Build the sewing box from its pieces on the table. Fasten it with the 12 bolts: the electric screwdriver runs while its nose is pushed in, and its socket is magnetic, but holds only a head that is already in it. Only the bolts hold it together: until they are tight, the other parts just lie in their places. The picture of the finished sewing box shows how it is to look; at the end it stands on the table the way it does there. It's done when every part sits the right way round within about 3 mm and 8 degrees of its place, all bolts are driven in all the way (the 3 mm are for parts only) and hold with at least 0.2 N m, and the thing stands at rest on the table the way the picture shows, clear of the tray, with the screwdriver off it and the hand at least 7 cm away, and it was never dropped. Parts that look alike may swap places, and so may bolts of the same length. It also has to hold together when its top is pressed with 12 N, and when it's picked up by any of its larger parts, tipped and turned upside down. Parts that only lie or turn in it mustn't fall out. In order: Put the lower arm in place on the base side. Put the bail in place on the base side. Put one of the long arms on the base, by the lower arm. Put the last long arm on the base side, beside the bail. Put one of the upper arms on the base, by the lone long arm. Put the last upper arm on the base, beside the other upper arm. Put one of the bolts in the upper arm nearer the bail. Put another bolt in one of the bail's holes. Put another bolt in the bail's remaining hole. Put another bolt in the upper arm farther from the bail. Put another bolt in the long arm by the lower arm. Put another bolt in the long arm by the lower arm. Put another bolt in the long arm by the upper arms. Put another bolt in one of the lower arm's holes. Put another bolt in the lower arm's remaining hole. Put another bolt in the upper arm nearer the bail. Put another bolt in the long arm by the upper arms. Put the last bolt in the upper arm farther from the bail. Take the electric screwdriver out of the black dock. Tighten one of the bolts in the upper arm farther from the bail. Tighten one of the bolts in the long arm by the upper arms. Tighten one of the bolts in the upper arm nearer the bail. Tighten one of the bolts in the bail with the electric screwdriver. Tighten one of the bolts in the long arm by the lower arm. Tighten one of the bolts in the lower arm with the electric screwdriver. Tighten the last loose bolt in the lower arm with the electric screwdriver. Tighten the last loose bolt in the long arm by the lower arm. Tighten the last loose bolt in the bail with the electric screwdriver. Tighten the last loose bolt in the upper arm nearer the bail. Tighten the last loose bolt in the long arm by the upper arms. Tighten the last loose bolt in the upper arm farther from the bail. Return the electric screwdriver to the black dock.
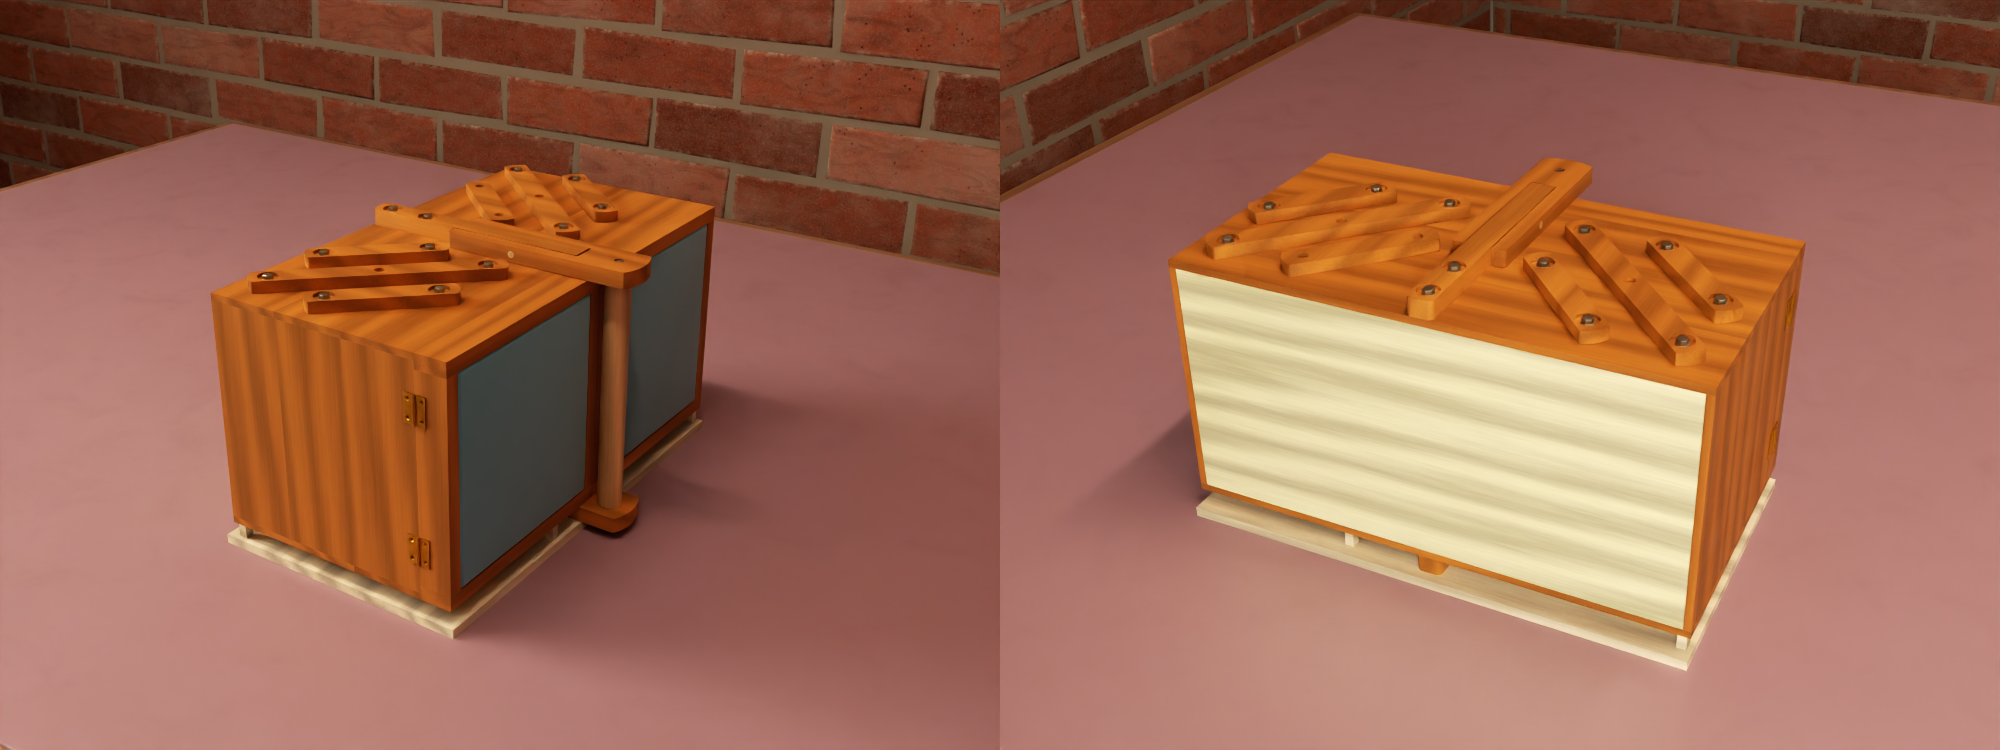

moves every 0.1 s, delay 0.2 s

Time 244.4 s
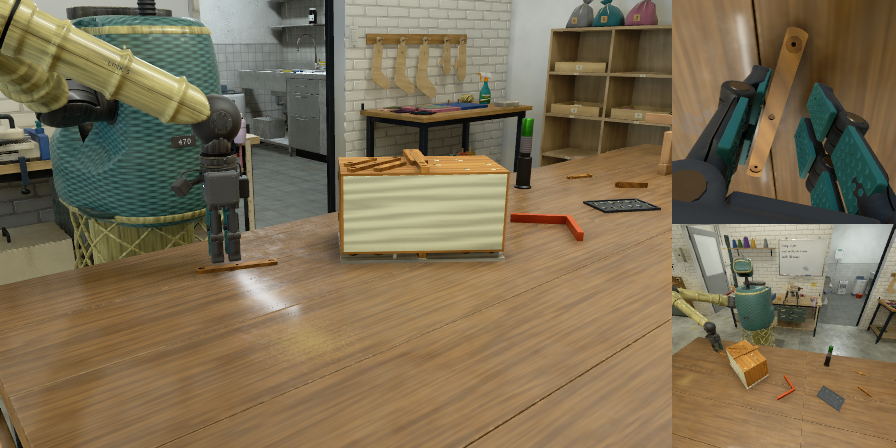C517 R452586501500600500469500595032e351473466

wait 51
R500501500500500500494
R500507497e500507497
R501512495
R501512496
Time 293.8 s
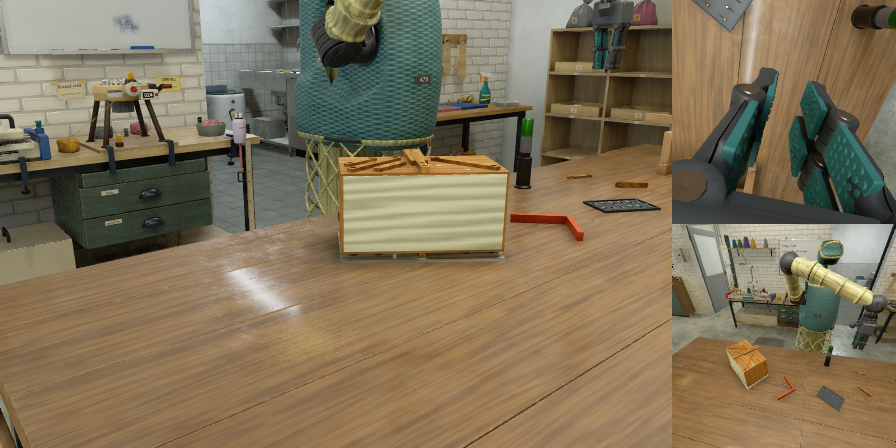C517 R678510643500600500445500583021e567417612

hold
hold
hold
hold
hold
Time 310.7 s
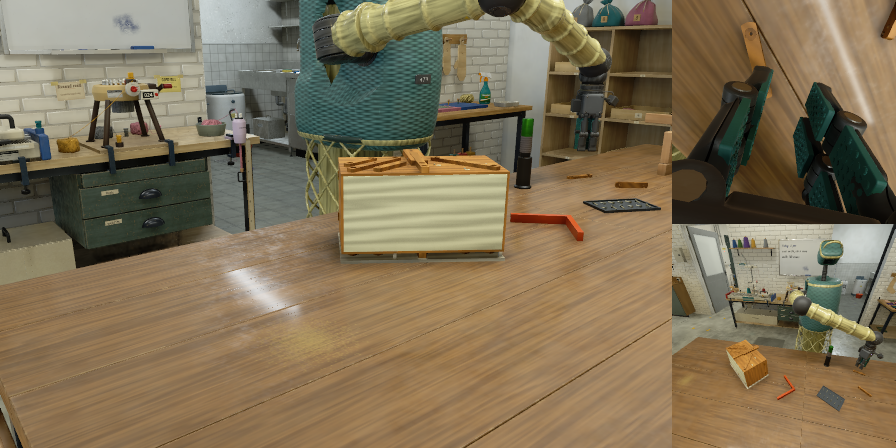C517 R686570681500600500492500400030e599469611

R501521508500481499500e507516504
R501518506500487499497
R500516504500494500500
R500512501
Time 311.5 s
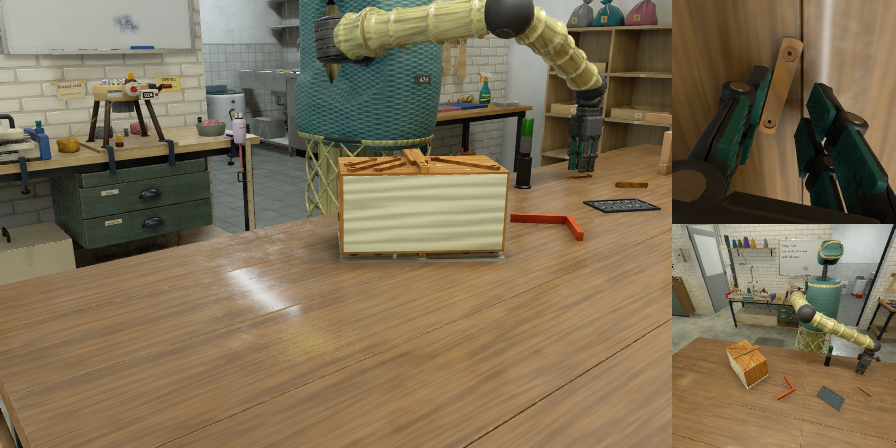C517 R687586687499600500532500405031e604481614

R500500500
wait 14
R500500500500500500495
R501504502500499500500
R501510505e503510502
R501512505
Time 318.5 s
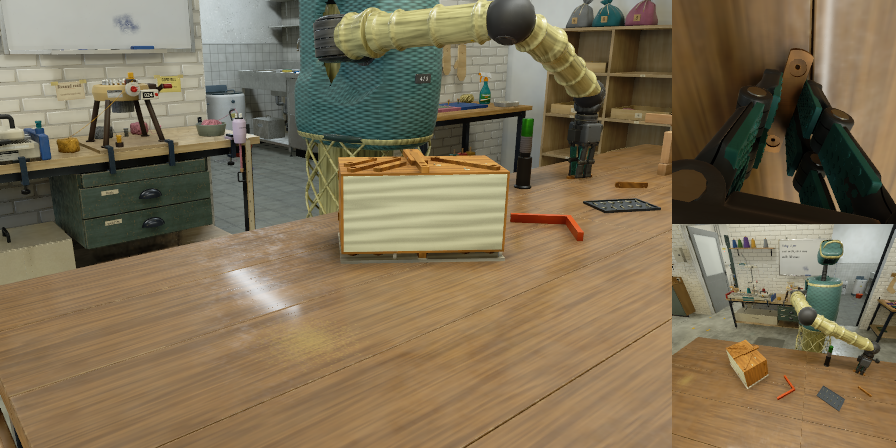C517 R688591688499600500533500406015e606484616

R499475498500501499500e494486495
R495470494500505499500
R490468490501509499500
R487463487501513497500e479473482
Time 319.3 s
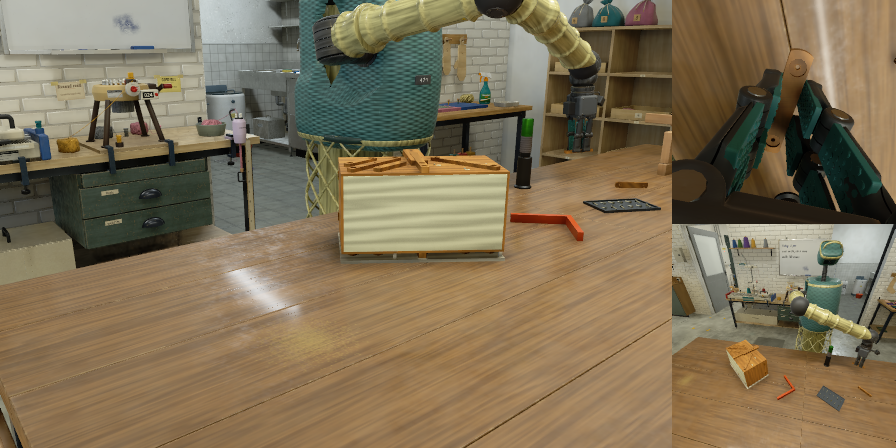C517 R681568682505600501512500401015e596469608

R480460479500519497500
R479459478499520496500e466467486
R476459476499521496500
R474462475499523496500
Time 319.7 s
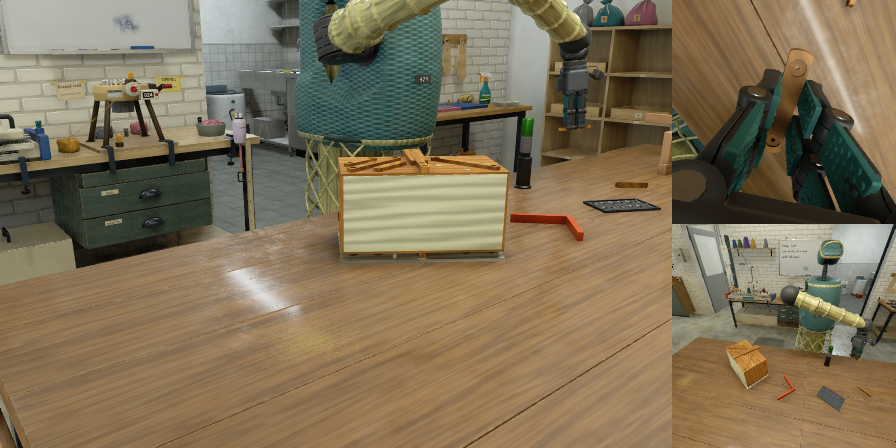C517 R673550673511599499485500401015e582455600

R474464475498525496500e463466492
R475469476497525496500
R477475477497523497500
R482482481497519497500e476479500
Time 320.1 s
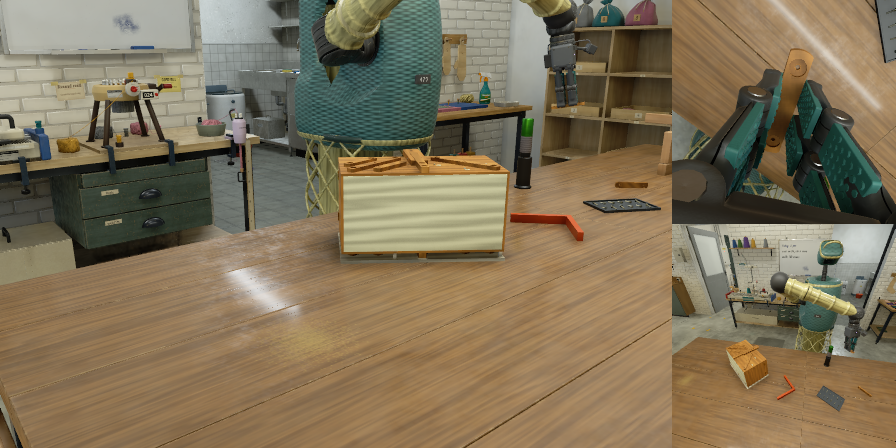C517 R661534662516598492452501412015e566440595

R486488486498514498500
R491494489498510499500
R493496491499509499500
R490496489498511499500
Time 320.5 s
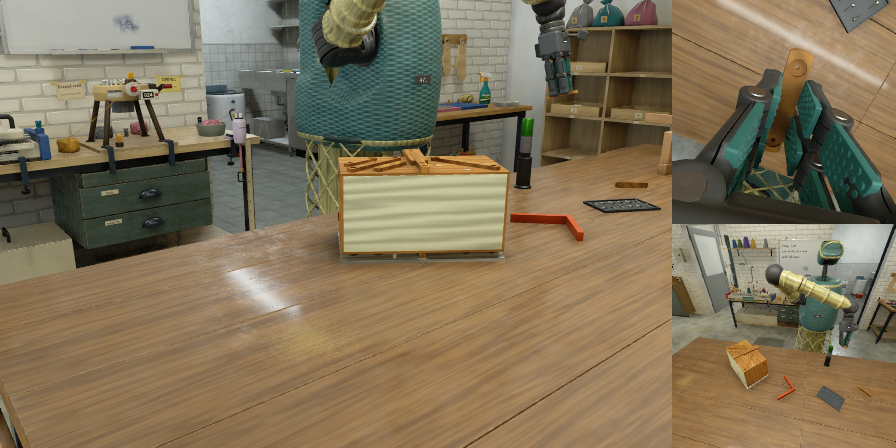C517 R654527655518597484431501427015e555431595

R485494484497515498500e487487502
R479494478496521498500
R475498474495525498500e482484503
R474503472494527498500
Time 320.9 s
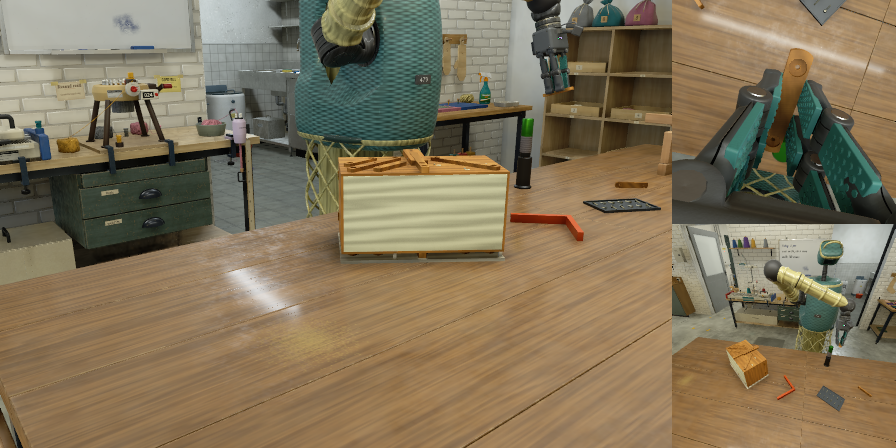C517 R649525649516596478418500442015e550426595

R474509470494527498500e490490503
R474516470494527499500
R473523471494527500500e500499501
R474528474494526500500
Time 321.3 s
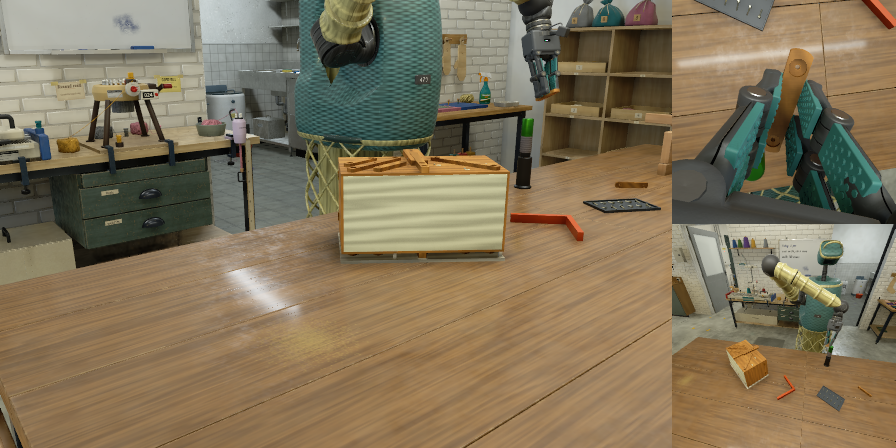C517 R637527636508593465402501478015e544420597

R476530477494524501500e509506499
R481526480495520501500
R487521484496516501500
R491514489497511501500
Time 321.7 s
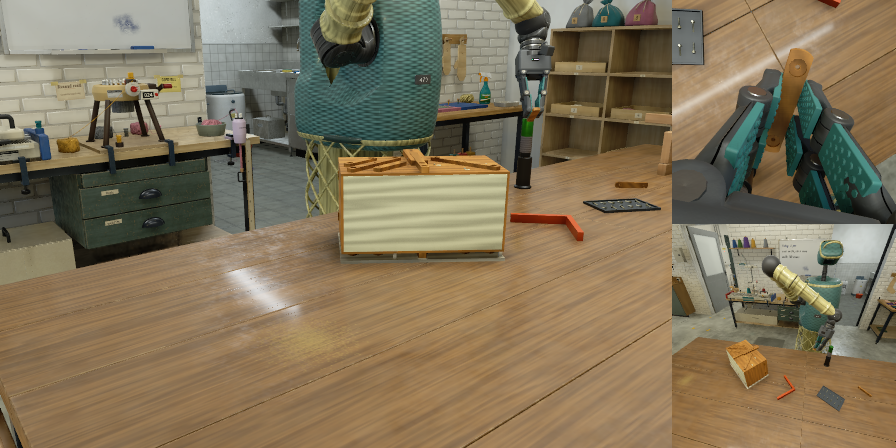C517 R627539626493590457401500515015e545421596

R493509493498507501500e503505497
R496505496499504500500
R498504497
hold
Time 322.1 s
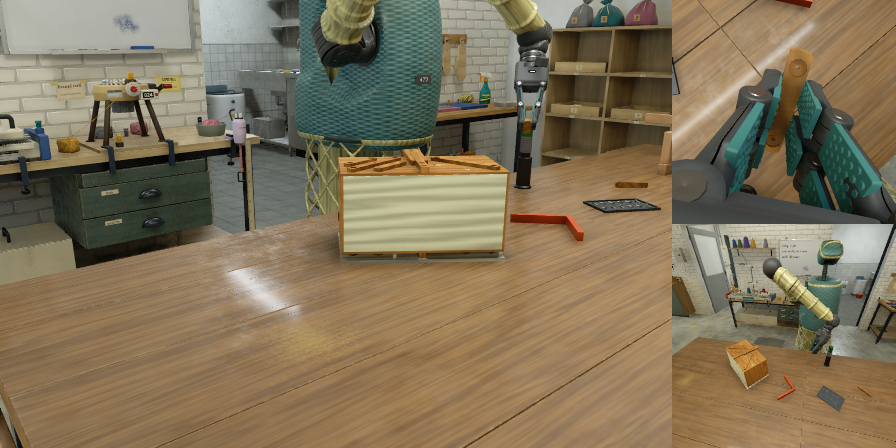C517 R623544621486588456405500530015e547423596

hold
hold
hold
hold
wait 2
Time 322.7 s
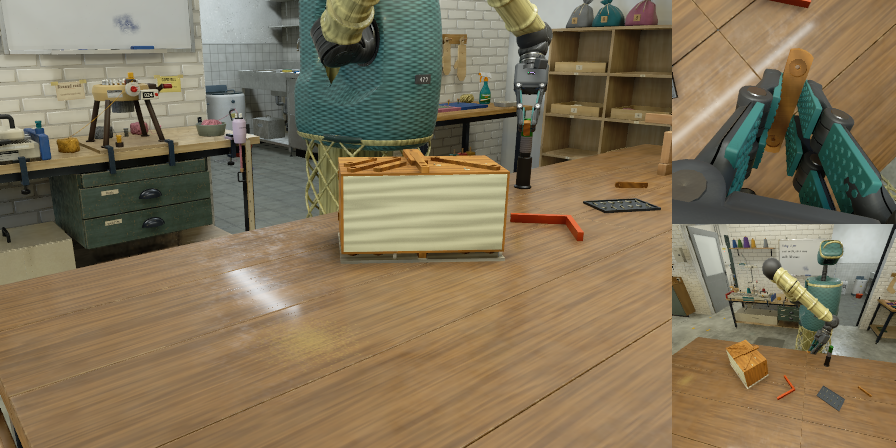C517 R623545620486588456405500531015e547424595

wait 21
R497499496501499500500
R491498486502495500500
R484498475504491499500e460504483
R478498466506488498500
R475498460507485498500e435511477
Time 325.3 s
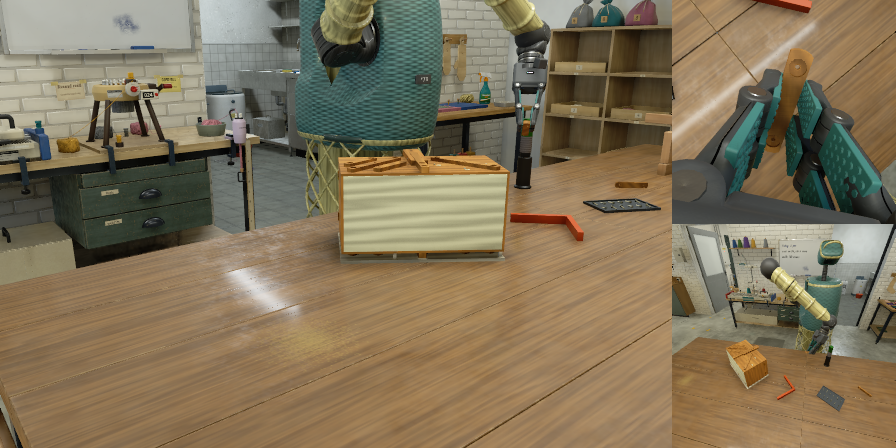C517 R620545616488589457403499526015e543424594

R473497458507484499500
R473498457507485500500e431516484
R475498456506485500500
R475498455506485500500e439520490
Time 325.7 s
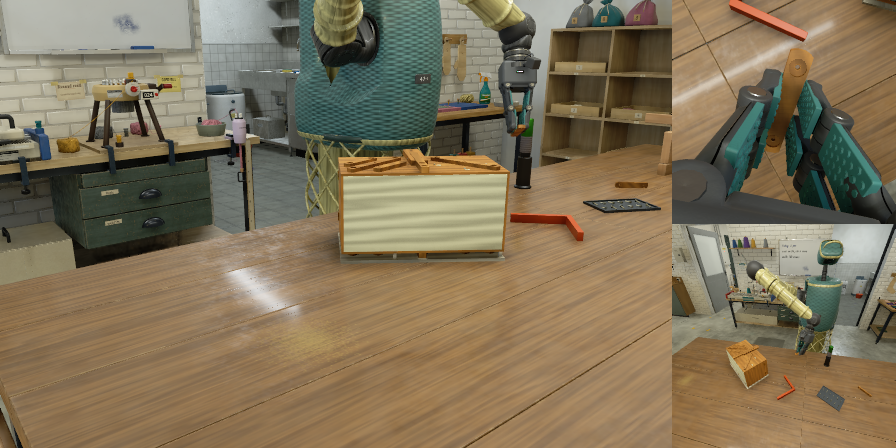C517 R609544599499594465400500504015e517427585

R473497455506484501500
R472498456507484502500e446521496
R472497457507484502500
R473496457506485502500e457520500
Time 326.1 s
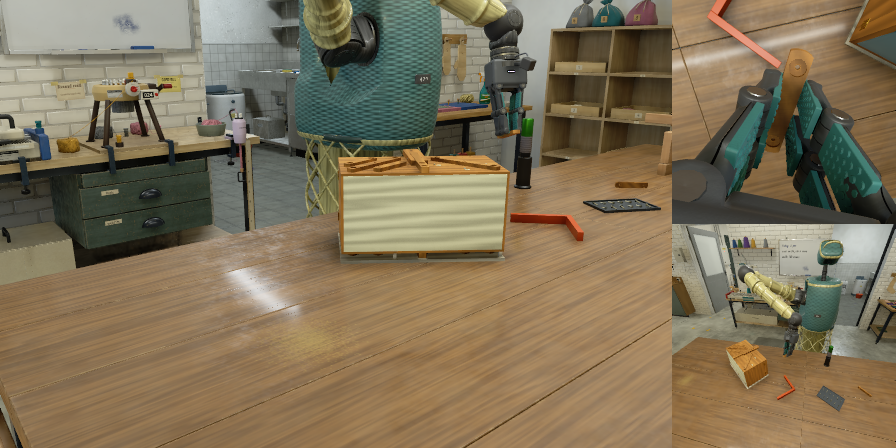C517 R598543580505597475402500481015e490435580

R474496457506485502500
R474496456506484503500
R474497455506484504500e478517500
R473498455505484504500
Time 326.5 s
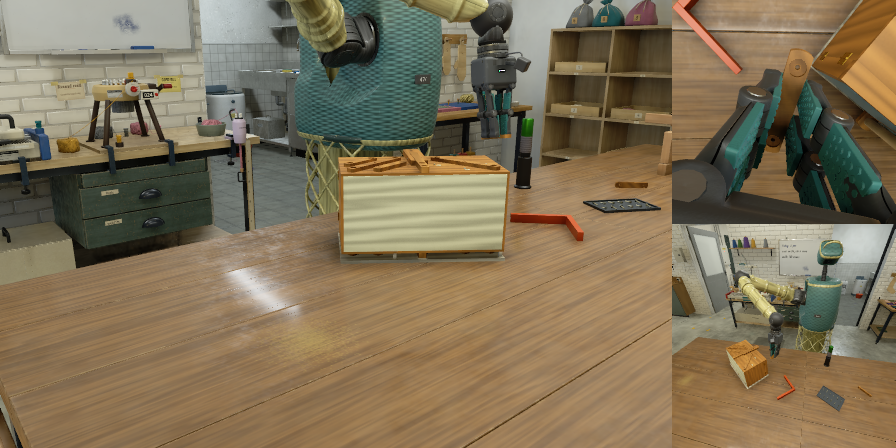C517 R586542561507599487409501459015e471444580

R473499455505484504500
R476499458505485504500e494512498
R481502467504488504500
R487506477502492503500
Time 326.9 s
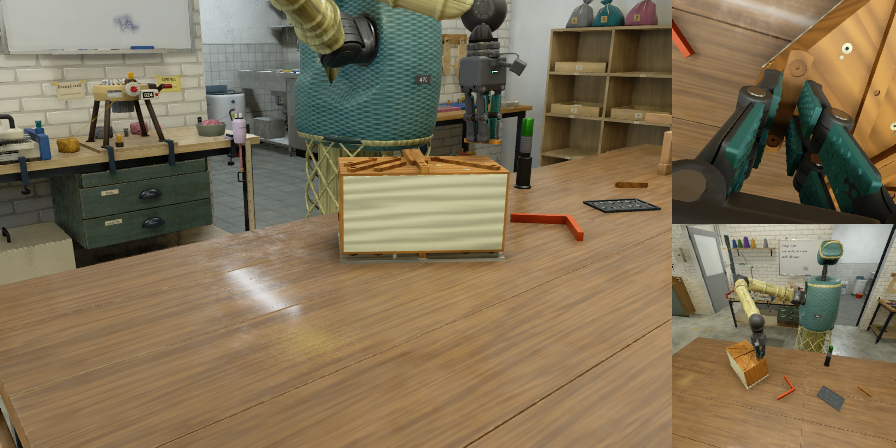C517 R575541541504600497421501439015e463451580

R493509487500495502500
R498511495
R501509500
R501505501
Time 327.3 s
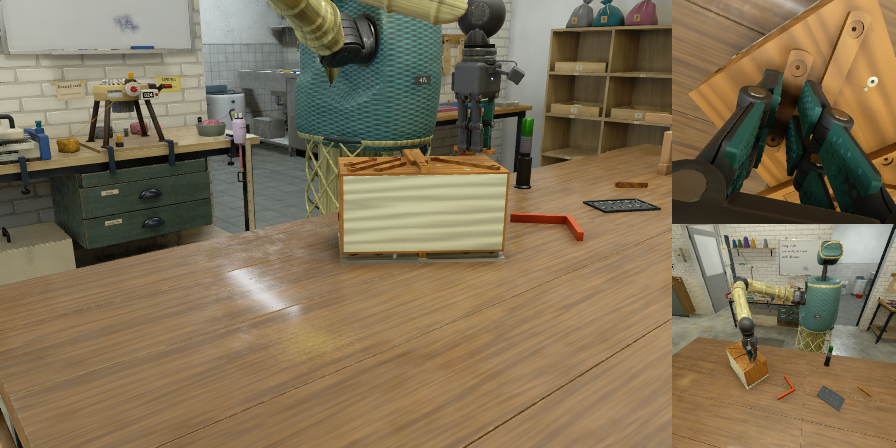C517 R569544533500600500428500430015e463454579

hold
hold
R501499501
hold
hold
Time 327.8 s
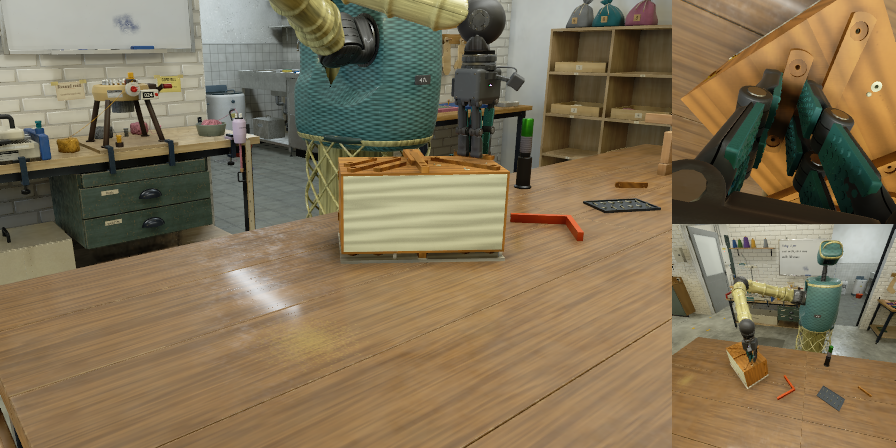C517 R570546533500600500428500430015e464455579

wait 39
R501500500
R501503500
R501505500501500501500
R501506500
R501505500
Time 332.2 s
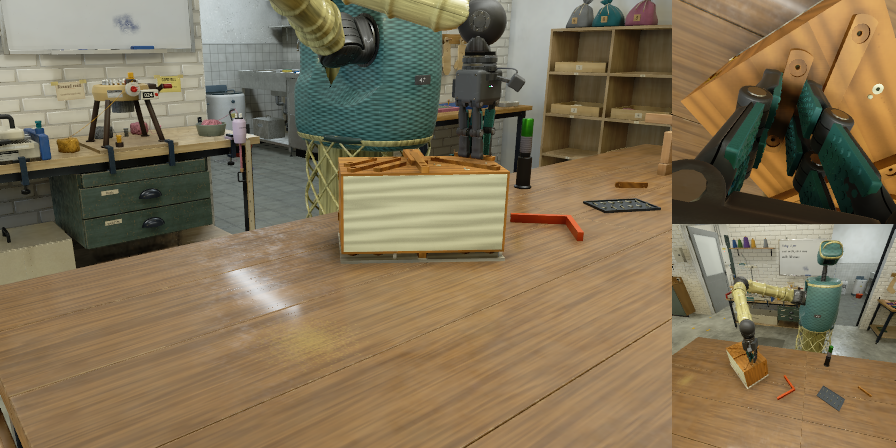C517 R570547533500600500428500430015e464455579

R501505501
hold
R500500500
hold
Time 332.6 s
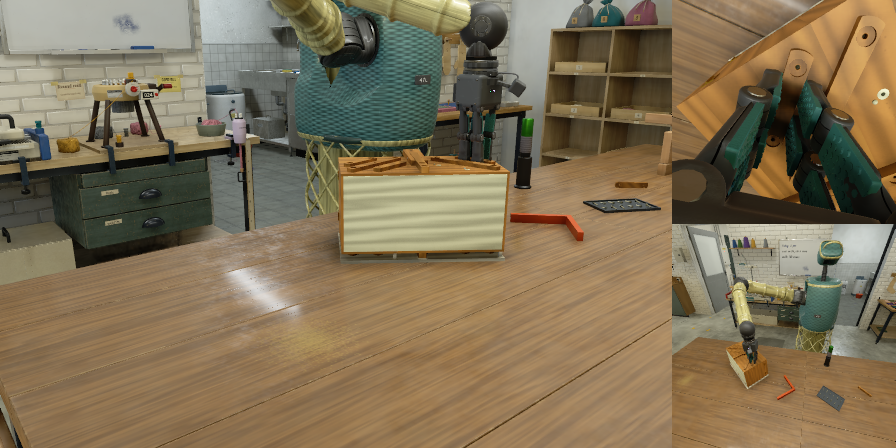C517 R570549533500600501428500430015e465455578

hold
hold
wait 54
R500500500500500500515
R500500500500500500506
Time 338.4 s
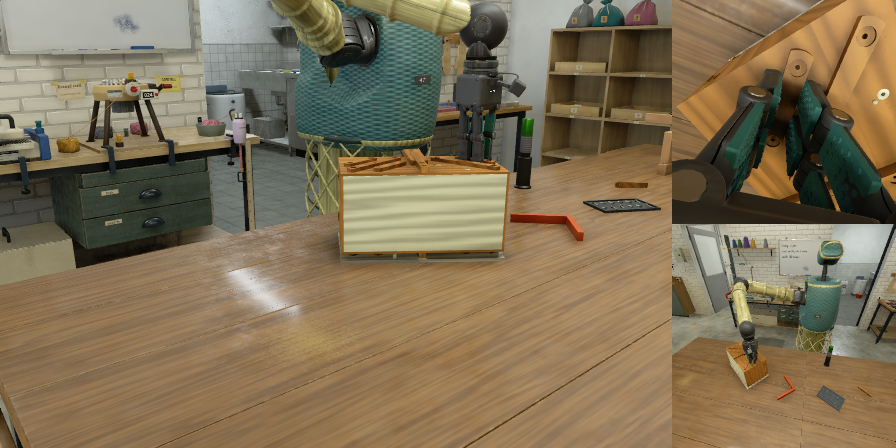C517 R570549532500600501428500430015e465455578

hold
hold
R502494502
R505483505500499500500
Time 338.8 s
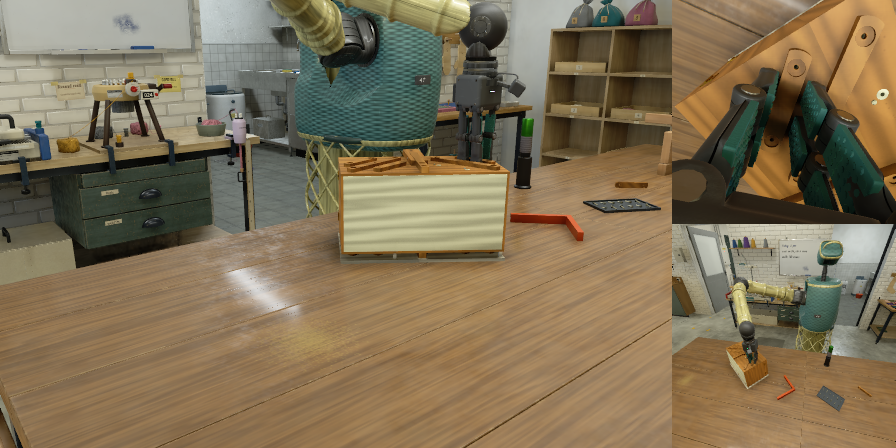C517 R570549532500600501428500430021e465456578

R512479512500498500505
R523488523500497500500
R533499531500495500505e522493496
R537504533500494500500
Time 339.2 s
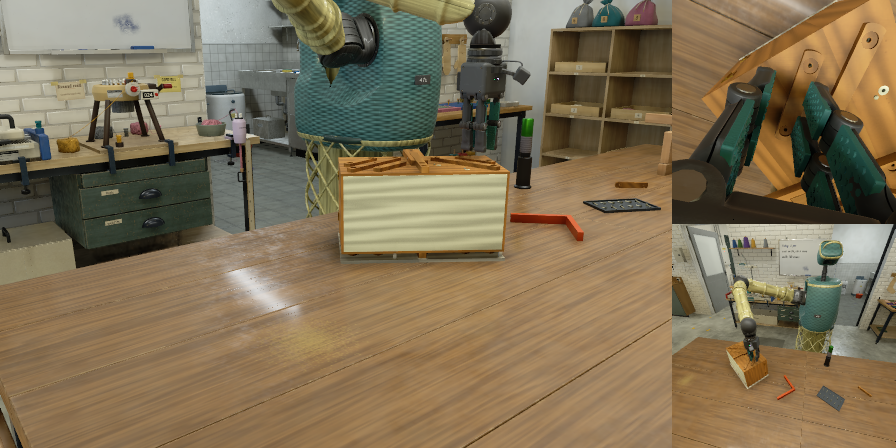C517 R574543536500600501430501429027e466453579

R538504534500494500504e530495494
R538503534500494500500
R539504535500495500504e533495496
R540505535500495500500
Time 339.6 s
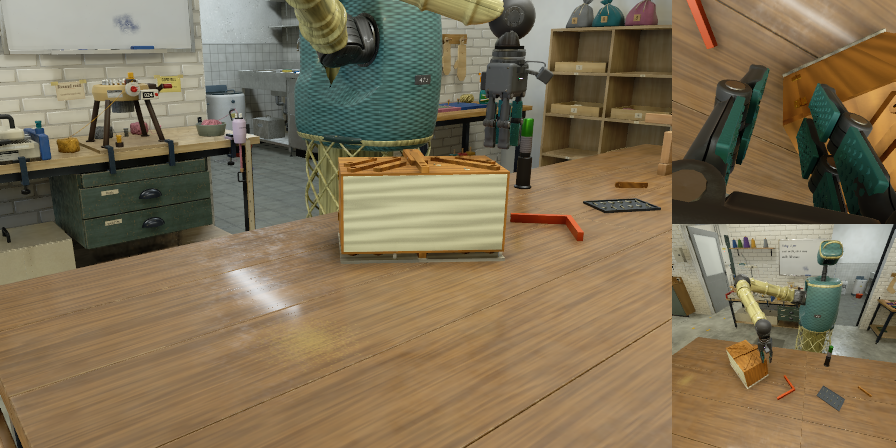C517 R589544550499600500436500423035e477450577

R540506535500494500504
R540507535500494499500e538498497
R540507535500494499500
R540507534501494499500e540501499
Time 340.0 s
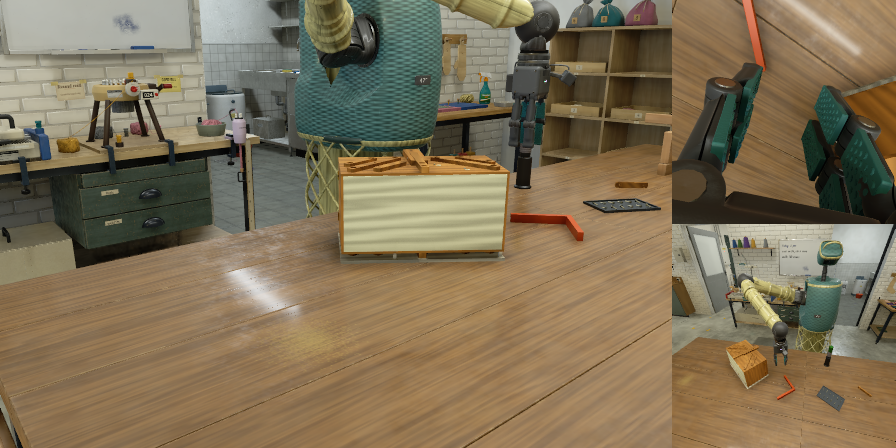C517 R606547565499600500443499418044e493447576

R541507534501494500500
R541507534500495500500e543502502
R540507534500495499500
R538509533500495499500
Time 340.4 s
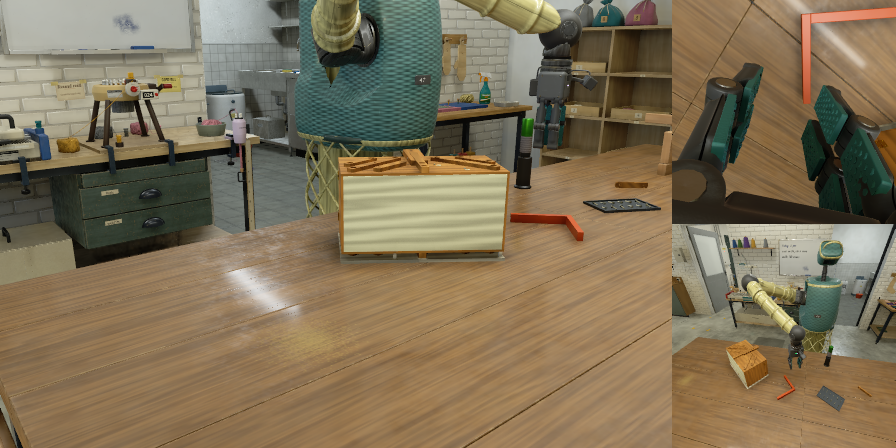C517 R624550579499600501450500413044e511446575

R532508527500495499500e535504504
R522507521500496499500
R516505516500497499500
R517504518500497500500
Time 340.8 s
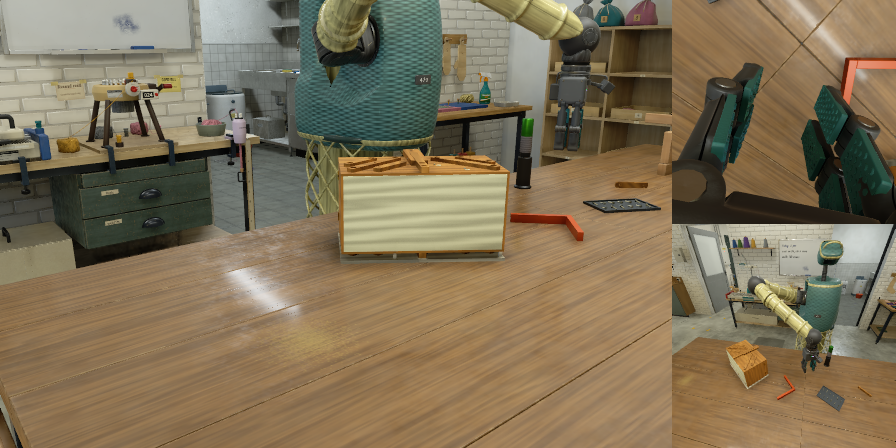C517 R639553592499600500457500410044e529447577

R524506523500497500500e527506506
R533509529500496500500
R538510532500495500500
R539511533500494499500e543510512
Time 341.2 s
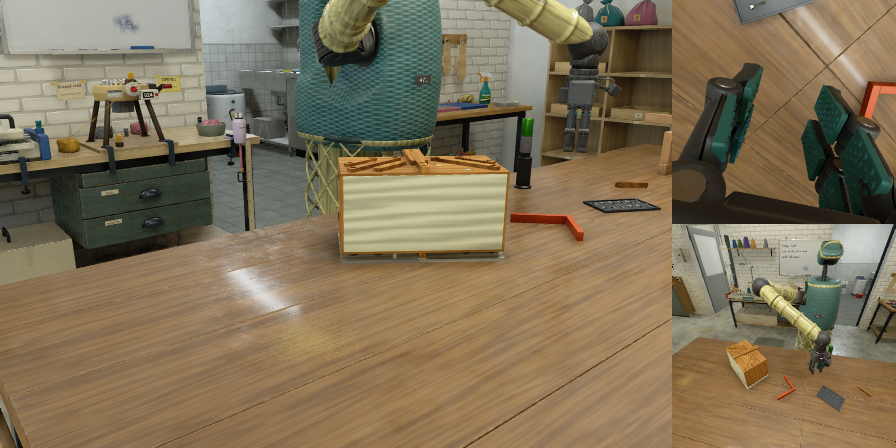C517 R648556601499600500461500408044e539449579

R539512534500494499500
R539513535500494499500e543514516
R539513536500494499500
R539513536500494500500e542515520
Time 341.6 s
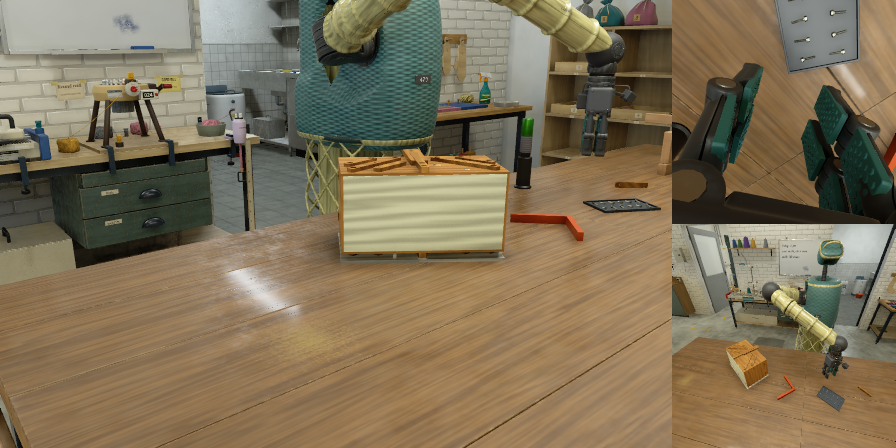C517 R664561615499600500469500405044e557453585

R539513534500495500500
R539515532500495499500e539518521
R538517532500494499500
R538517533500494499500
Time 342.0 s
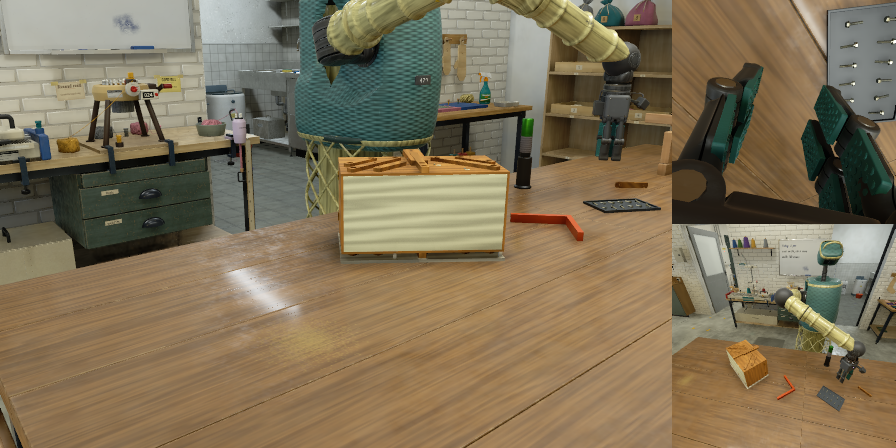C517 R681567630499600500477500403044e576459594

R538517535500495499500e537521527
R538516535500495499500
R535515532500495499500e532522528
R531513527500495499500
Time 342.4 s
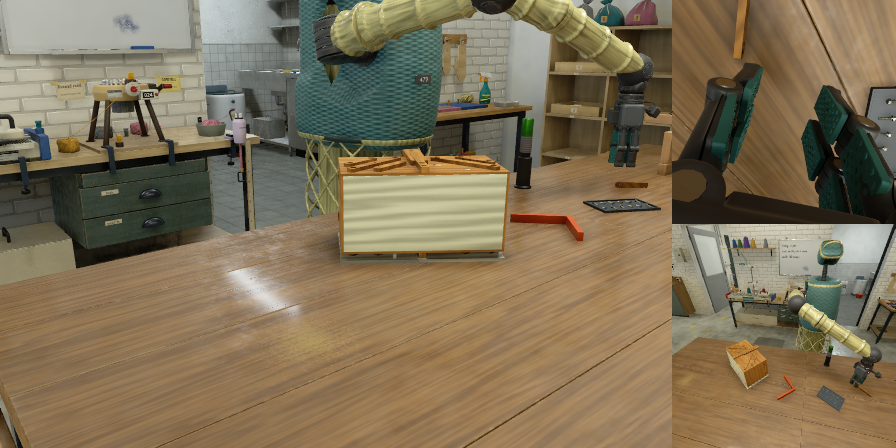C517 R698574645499600501485500401044e593468605

R524512519500496499500
R513514511
R505514505
R501510501
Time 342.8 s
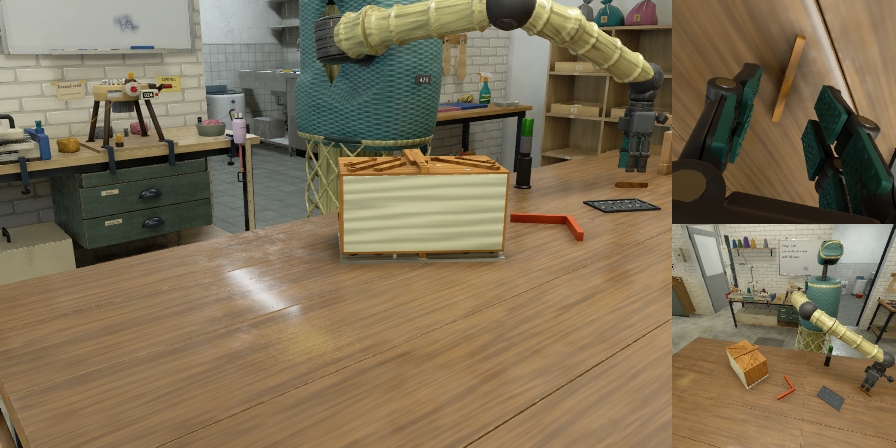C517 R710580655499600501491501400044e605476616

R500506499
hold
hold
hold
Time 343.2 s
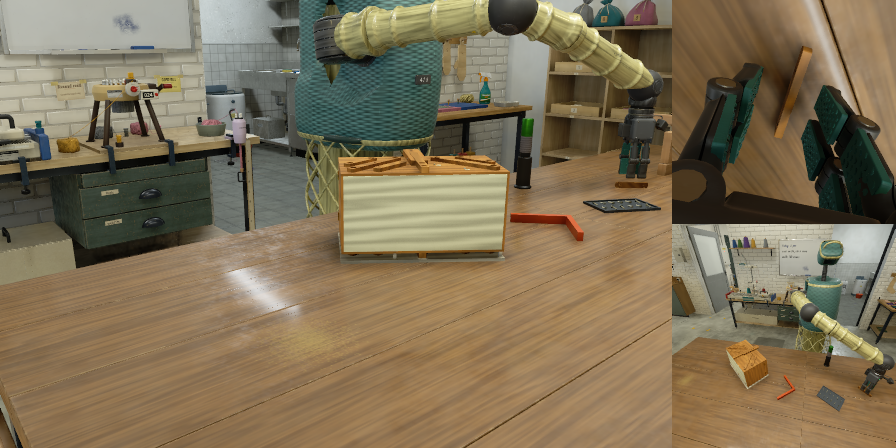C517 R711584656499600501491501400044e607479618

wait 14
R500500500500500500488
R500505501e501506500
R501510503
R501512503
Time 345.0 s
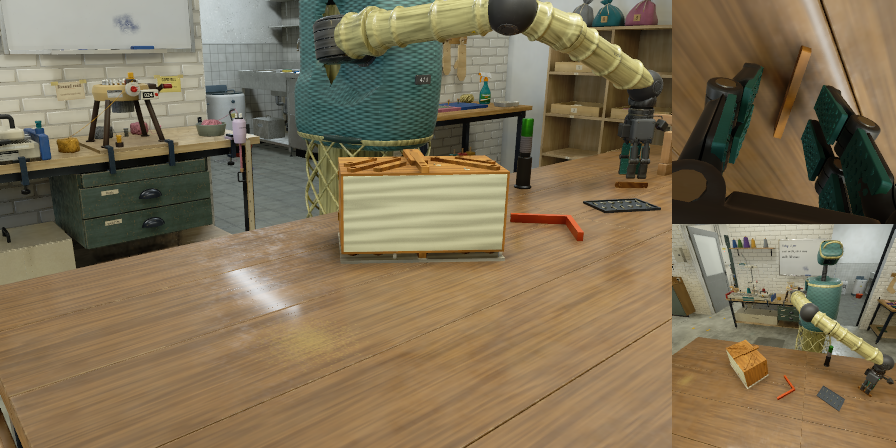C517 R711584656500600501491501400042e607479618

R501509501
R500505503
R501501505
R501499506
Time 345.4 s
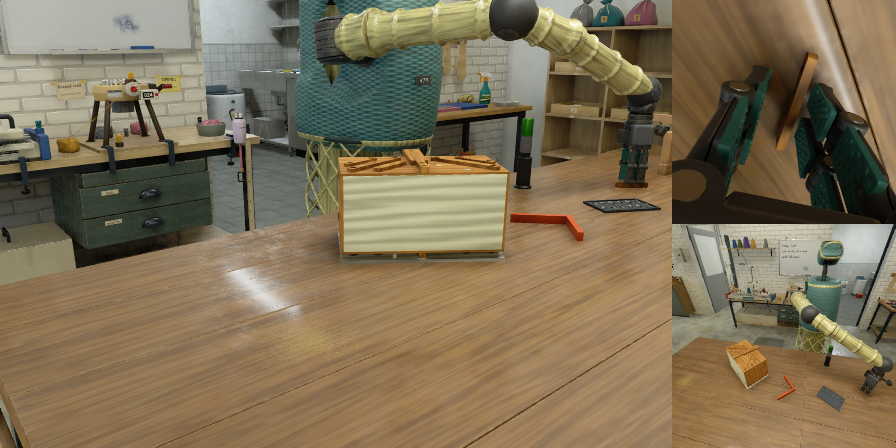C517 R711588656499600501491501400032e608482619

R500498506
R500498506
R500498505
R501498504
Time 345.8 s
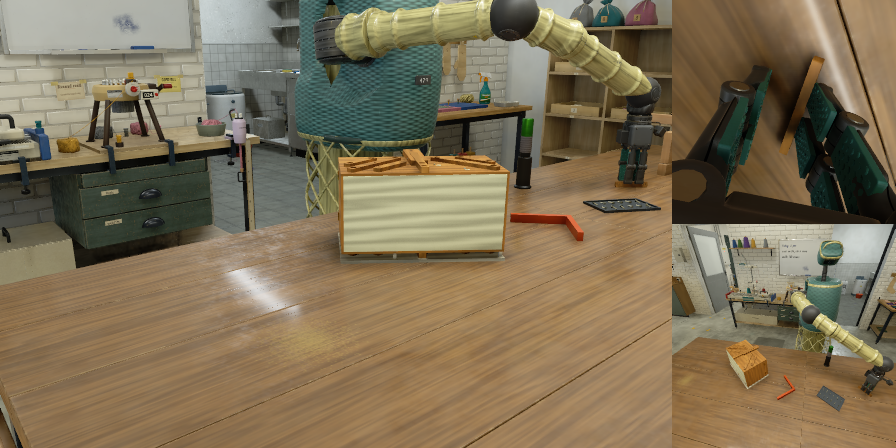C517 R711588659499600501491501400032e608482620

R500498503
R500498499
R500497496
R500497494
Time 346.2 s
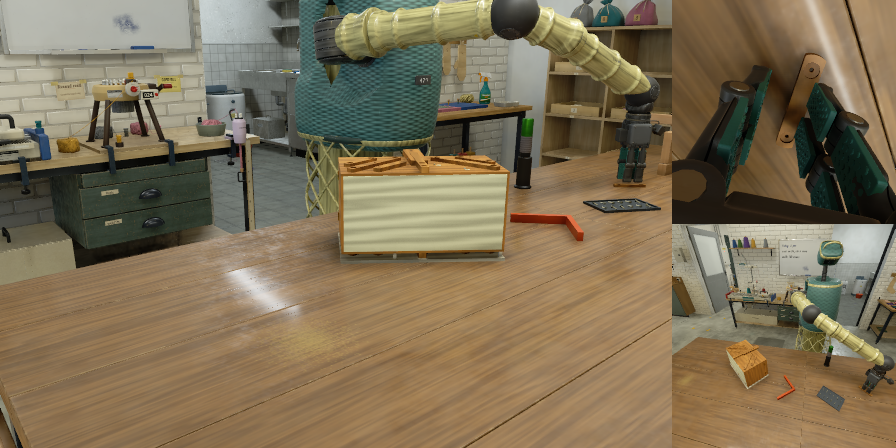C517 R711588660500600501491501400032e609481621

R500497495
R500498497e498501497
hold
hold
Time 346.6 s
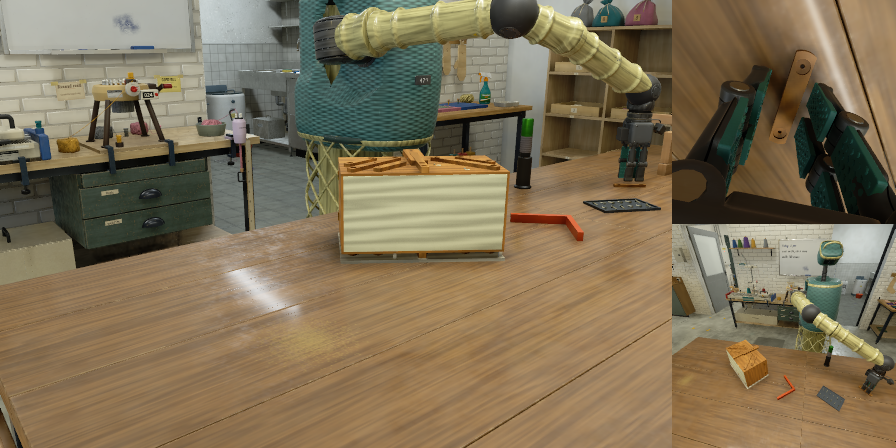C517 R711587658500600501491501400032e608481620

hold
hold
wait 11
R499501500499500500494
R498505499
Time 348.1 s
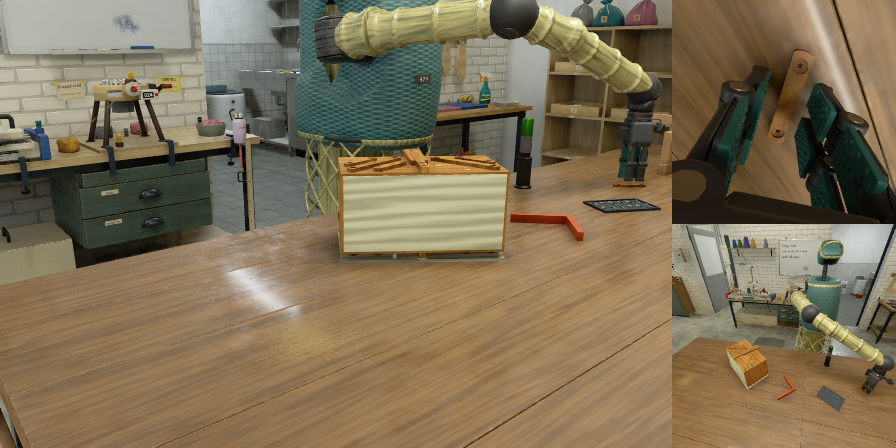C517 R711586658500600501491501400032e608481619

R498510498500500500500
R498510498
R499508498
hold
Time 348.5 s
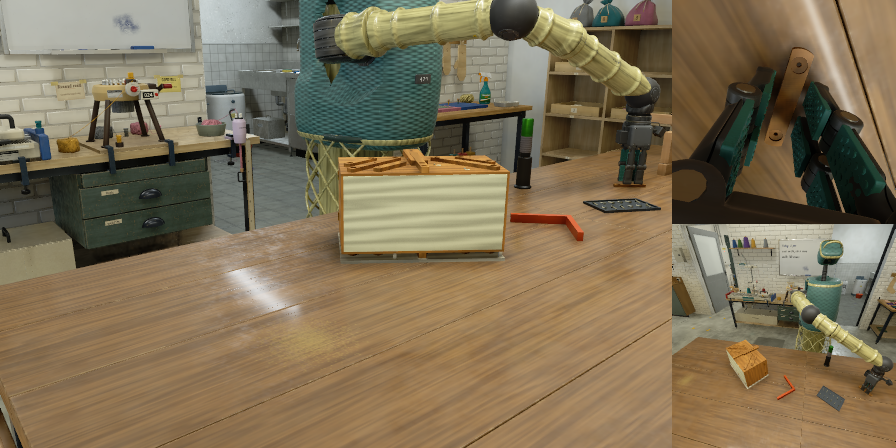C517 R711589657500600500491500400026e608482619

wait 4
R500500501500500500474
hold
hold
hold
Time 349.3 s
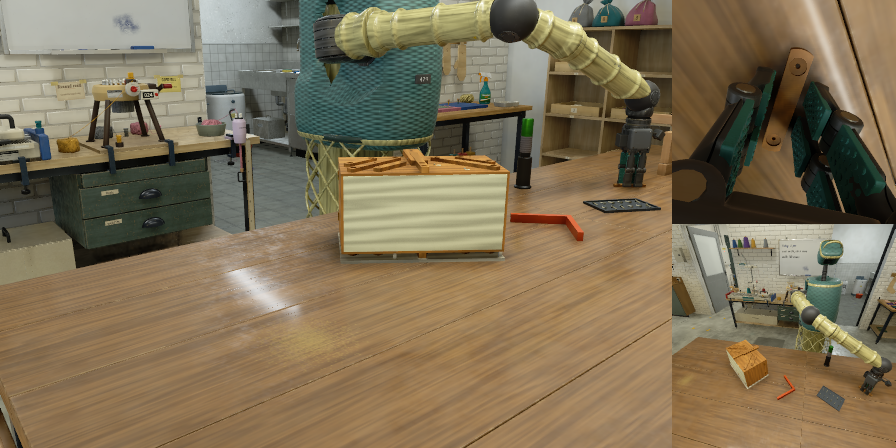C517 R711591657500600500491500400026e608483619

hold
hold
hold
hold
hold
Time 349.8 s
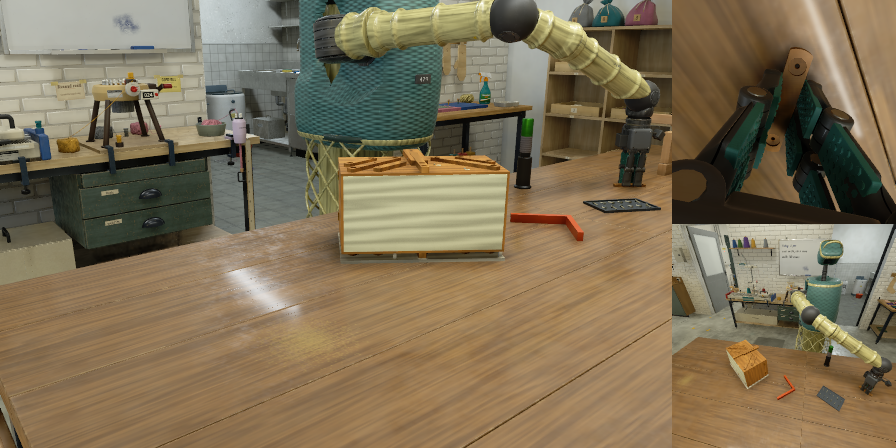C517 R711591657500600500491500400015e608483619

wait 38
R499495500
R498485500e496492496
R494477497500503499500
R486477490500507497500
R477480483499511495500
